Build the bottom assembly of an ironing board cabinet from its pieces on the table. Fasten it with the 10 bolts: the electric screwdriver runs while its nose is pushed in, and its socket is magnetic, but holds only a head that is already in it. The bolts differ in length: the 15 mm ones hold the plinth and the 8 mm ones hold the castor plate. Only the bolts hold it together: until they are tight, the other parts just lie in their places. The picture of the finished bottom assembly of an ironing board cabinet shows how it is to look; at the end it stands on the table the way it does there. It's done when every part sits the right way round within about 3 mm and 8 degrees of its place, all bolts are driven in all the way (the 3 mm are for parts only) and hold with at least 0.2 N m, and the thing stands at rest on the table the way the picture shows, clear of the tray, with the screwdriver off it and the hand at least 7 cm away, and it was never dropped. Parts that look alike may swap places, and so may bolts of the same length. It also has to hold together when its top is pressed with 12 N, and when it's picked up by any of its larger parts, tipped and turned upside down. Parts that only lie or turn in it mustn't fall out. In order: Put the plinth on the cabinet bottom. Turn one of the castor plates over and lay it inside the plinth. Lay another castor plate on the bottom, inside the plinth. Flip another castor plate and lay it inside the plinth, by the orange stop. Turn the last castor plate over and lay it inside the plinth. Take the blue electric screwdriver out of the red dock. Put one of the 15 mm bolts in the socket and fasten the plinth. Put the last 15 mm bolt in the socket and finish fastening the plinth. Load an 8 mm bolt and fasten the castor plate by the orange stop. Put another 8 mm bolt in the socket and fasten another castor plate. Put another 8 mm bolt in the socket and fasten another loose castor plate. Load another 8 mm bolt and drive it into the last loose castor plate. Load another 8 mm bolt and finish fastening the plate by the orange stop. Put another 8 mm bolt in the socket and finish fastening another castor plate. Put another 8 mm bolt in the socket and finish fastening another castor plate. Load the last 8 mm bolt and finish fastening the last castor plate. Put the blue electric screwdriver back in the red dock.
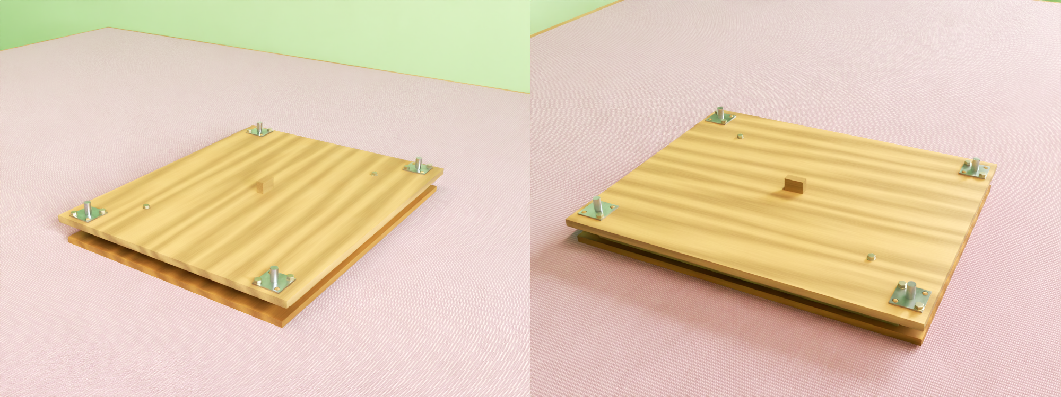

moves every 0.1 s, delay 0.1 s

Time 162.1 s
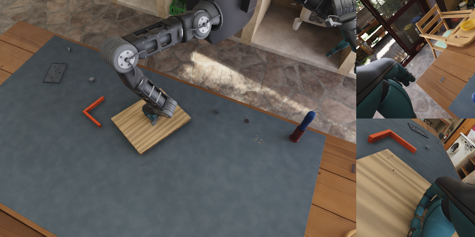C557 R463787436498600503429496570000t519539606i519556607m507545563r490543556e450659416 L654690437500600500430500571096t515512623i521394624m504394625r487393622e671695520

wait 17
R500502499t500509495i502491495
Rt500501500i500499500
Rt500498500i500502500
Rt500497500
Ri499502500
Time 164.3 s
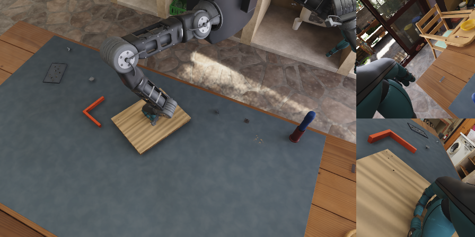C557 R463788436498600503429496570000t518539606i520557607m507545563r490543556e450659416 L654690437500600500430500571096t515512623i521394624m504394625r487393622e671695520

Ri499501500
Rt500494501i499505500m500499503r500499503
Rt499494501i499505500m500499507r500497506
Rt499494501m500498507r500497507
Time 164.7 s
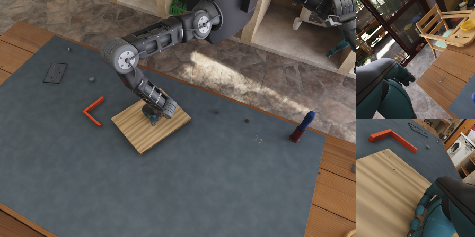C557 R463788436498600503428496570002t519535606i519560607m507544564r490543556e450660415 L654689437500600500430500571096t515512623i521394624m504394625r487393622e671695520

Rt499496501m500500506r500499506
R500497501t499496501m500500504r500500504
R500490501m500501503
R500483500t500499500
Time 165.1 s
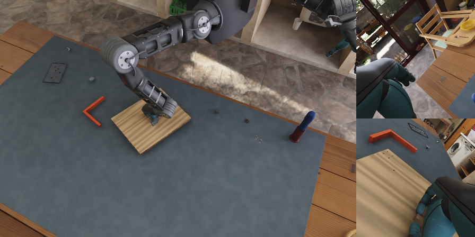C557 R463787436498600503428496570009t517529606i518564607m507543572r490541564e450659416 L654689437500600500430500571096t515512623i521394624m504394625r487393622e671695520

R500478500t500501500r500500501
R500479500
R500483501t500501500
R500490501m500500501
